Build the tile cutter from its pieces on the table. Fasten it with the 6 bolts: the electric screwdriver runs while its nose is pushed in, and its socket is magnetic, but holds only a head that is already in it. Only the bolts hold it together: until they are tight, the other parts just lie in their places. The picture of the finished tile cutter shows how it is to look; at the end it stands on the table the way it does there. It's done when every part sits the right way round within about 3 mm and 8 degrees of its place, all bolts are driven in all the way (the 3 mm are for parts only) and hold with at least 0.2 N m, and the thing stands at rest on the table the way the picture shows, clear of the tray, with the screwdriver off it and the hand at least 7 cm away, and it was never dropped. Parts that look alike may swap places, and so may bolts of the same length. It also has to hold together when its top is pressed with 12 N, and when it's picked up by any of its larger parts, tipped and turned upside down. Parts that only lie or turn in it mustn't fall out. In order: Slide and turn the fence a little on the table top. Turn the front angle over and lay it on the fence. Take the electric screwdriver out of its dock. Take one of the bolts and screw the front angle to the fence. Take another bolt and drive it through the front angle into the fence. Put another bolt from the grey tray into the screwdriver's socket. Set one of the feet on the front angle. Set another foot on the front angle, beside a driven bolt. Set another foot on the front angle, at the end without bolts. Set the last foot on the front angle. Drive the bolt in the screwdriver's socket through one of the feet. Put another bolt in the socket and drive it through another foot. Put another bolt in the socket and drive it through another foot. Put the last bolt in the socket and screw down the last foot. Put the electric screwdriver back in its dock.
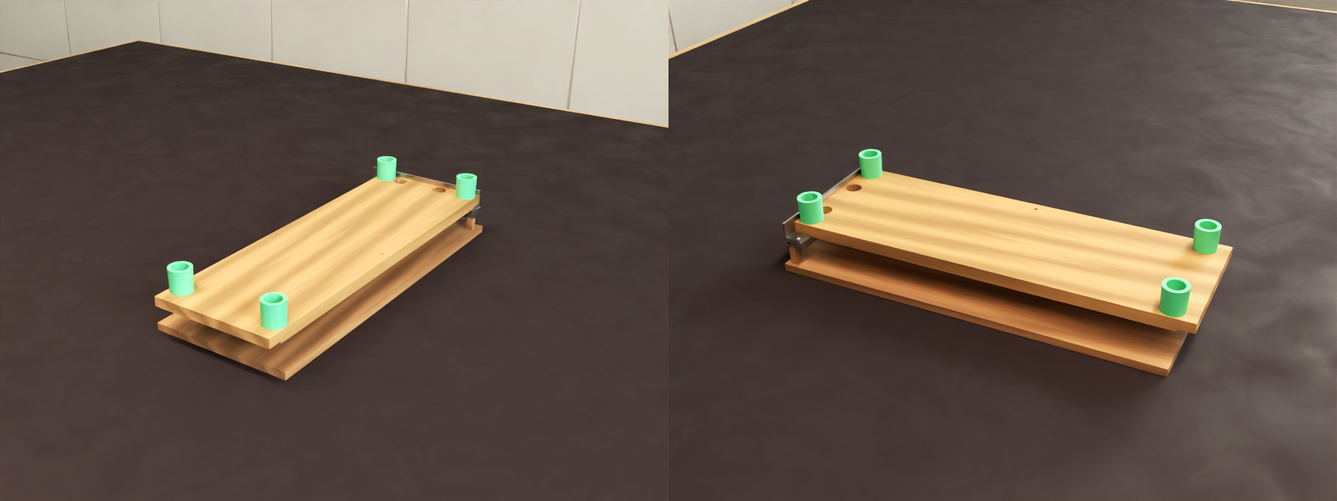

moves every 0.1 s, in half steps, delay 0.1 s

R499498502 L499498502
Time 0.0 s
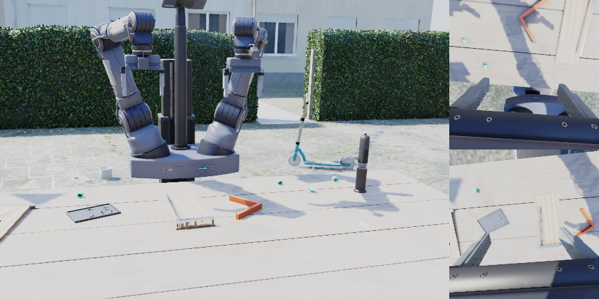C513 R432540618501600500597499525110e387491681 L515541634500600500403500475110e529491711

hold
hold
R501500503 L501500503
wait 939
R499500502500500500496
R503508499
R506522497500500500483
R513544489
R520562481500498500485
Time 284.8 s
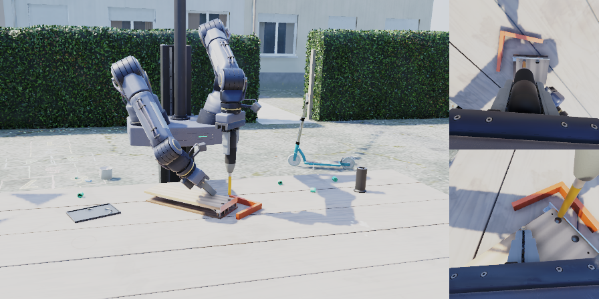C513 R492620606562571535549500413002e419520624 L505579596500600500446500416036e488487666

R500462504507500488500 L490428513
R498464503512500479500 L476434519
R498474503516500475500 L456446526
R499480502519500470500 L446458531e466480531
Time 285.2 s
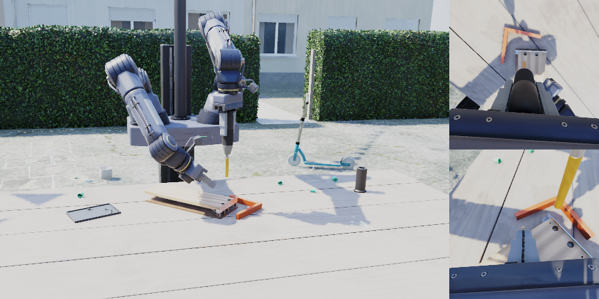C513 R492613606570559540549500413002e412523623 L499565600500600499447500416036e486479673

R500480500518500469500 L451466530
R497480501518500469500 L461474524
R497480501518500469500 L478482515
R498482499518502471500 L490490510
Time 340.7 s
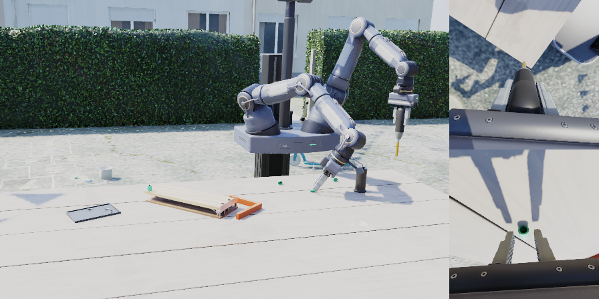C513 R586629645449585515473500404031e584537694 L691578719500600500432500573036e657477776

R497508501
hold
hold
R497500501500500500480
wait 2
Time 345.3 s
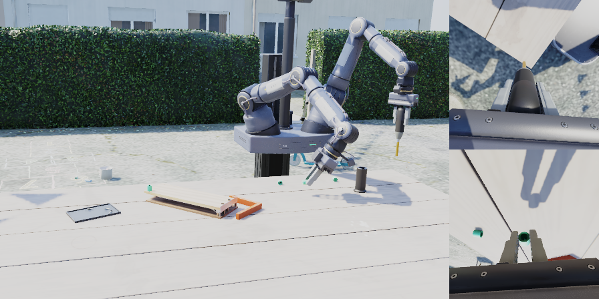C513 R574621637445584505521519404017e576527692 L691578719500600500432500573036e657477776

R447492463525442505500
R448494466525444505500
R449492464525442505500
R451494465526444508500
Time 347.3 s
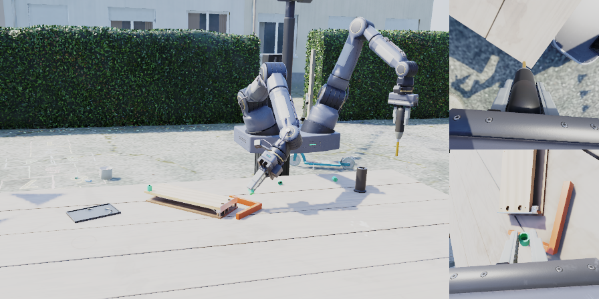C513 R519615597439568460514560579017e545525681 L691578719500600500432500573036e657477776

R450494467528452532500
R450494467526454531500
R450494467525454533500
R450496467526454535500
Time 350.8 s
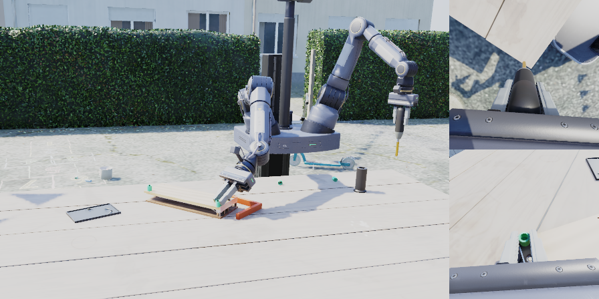C513 R495619580441554441429500571017e534538676 L691577719500600500432500573036e657477776

hold
hold
hold
hold
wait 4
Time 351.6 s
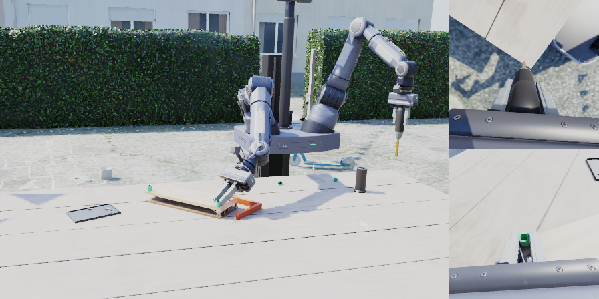C513 R495619580441554441429500571017e534538676 L691578719500600500432500573036e657477776

hold
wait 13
R501504503501500498515
R501504503501500498512
hold
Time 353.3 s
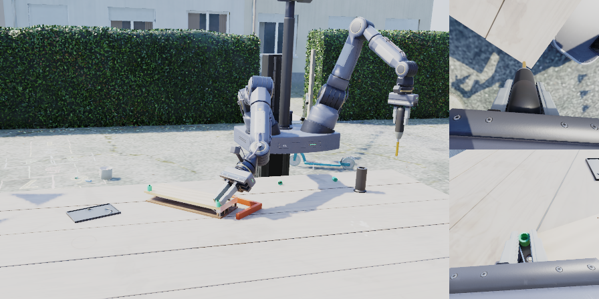C513 R495619580441554441429500571017e534538676 L691578719500600500432500573036e657477776

hold
hold
hold
hold
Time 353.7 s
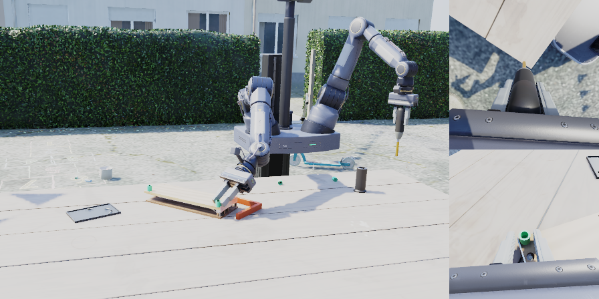C513 R496620580441555441429500571029e534538676 L691578719500600500432500573036e657477776

R500488504
R503476506e494482503
R511466518506500501500
R517464530513498501500
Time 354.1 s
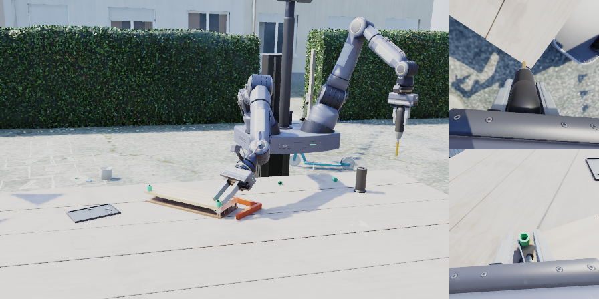C513 R496617581441555441429500571029e533533677 L691578719500600500432500573036e657477776

R529470546522498498500
R536482559530498496500
R540492564535496495500
R539498565537496496500
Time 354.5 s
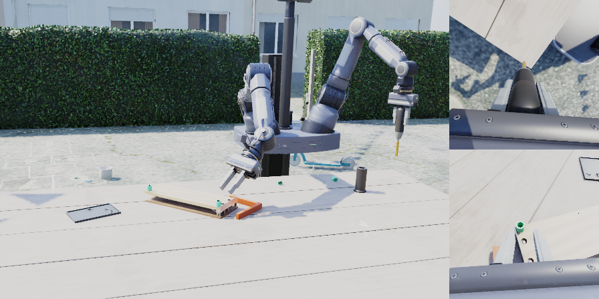C513 R503612591443566451428488568029e531522681 L691578719500600500432500573036e657477776

R541500566538494494500
R540500564536494493505
R540498564534494492500
R542500565535494490500
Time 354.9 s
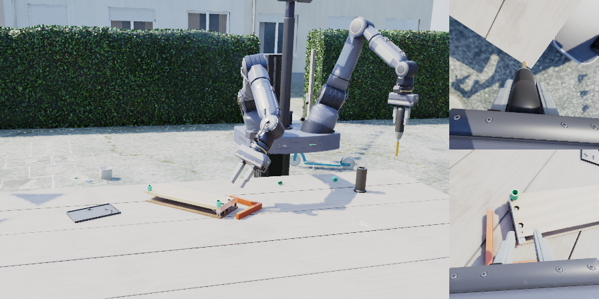C513 R513612605449580468423475559029e528516684 L691578719500600500432500573036e657477776

R542500565534492489497
R540502564534492489500
R537504564534492489500
R538508567535492487507
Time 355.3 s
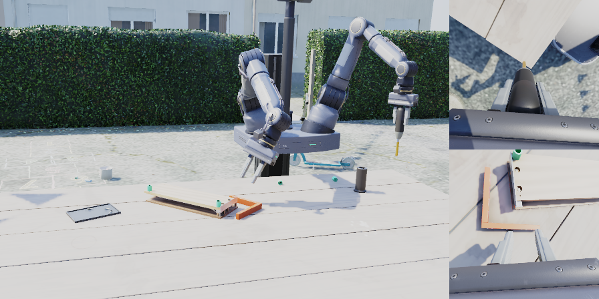C513 R522612618458590487418468547034e525513686 L691578719500600500432500573036e657477776

R540508564533492486500
R543508563532492484500
R542510565530490483500
R541510566530490483500
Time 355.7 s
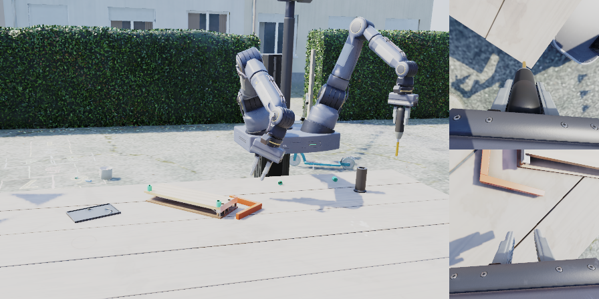C513 R532614632468595506411468533031e523513686 L691578719500600500432500573036e657477776

R541512566530490483504
R541514566529490482500
R540516564527492481497
R542518567530492480500
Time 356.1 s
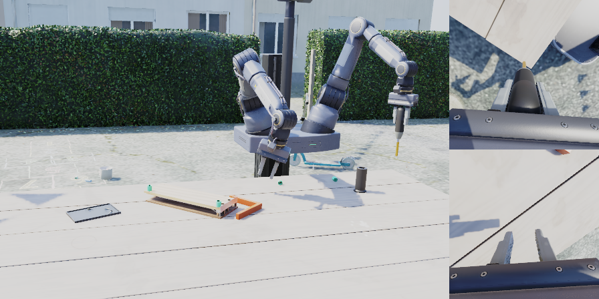C513 R541617646480595525405475519035e520515685 L691578719500600500432500573036e657477776

R541518566528490479500
R542518567527490476500
R540518564524492477500
R538518558523492479500
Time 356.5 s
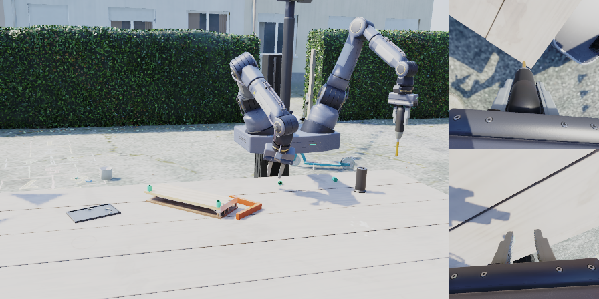C513 R551621660493590543401489508032e517520683 L691578719500600500432500573036e657477776

R527514545519494483500
R516510529511498488500
R509506517
R503500506501500498500
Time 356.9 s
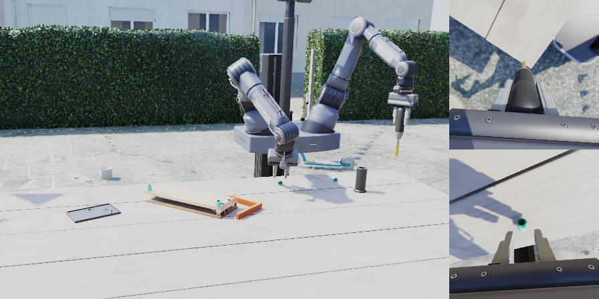C513 R557624668502585553400500504032e516524682 L691578719500600500432500573036e657477776

hold
hold
hold
hold
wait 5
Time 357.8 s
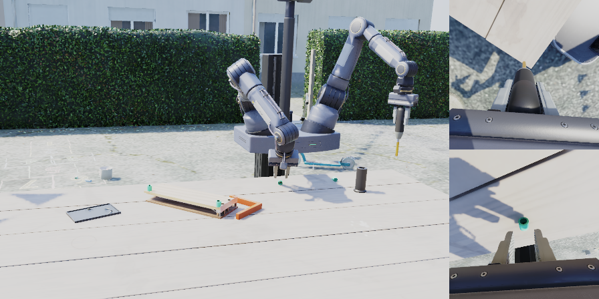C513 R557624668502585553400500504032e516524682 L691578719500600500432500573036e657477776

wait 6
R499502502
R497510501
R496518500
R498524499
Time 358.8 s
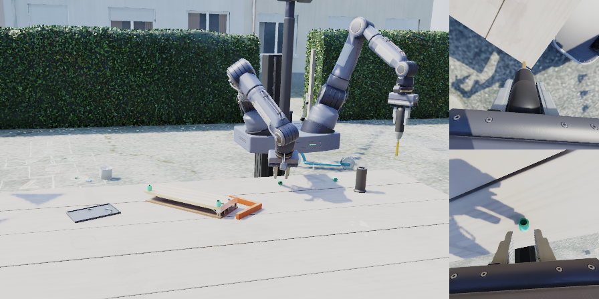C513 R557626668502585553400500504032e516525681 L691578719500600500432500573036e657477776

R500524500
R500518500
R499508502
R499502502
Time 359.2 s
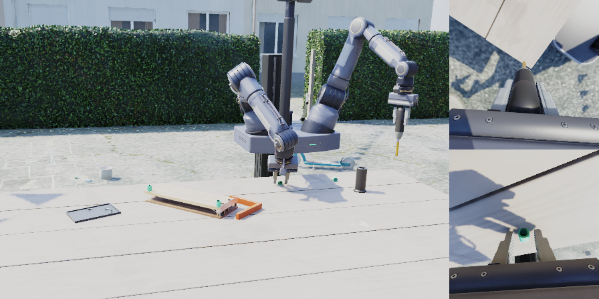C513 R557630668502585553400500504032e517528680 L691578719500600500432500573036e657477776

hold
R499498502500500500479
hold
hold
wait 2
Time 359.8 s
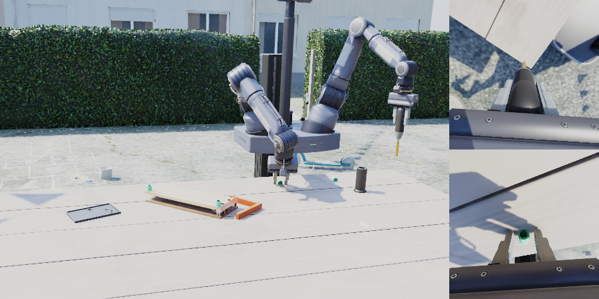C513 R557630668502585553400500504027e517528680 L691578719500600500432500573036e657477776

R499500502
hold
hold
R499498502500500500492
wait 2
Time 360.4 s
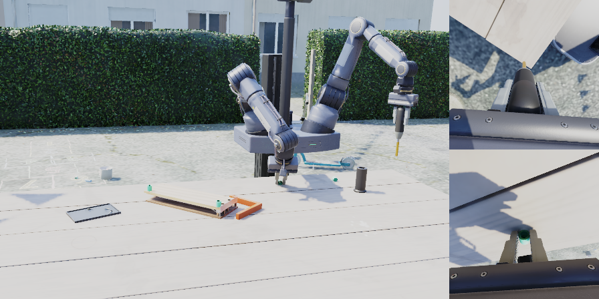C513 R557630668502585553400500504017e517528680 L691578719500600500432500573036e657477776

hold
hold
hold
hold
R499500502
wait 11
R499498502
R499488502
R497474501
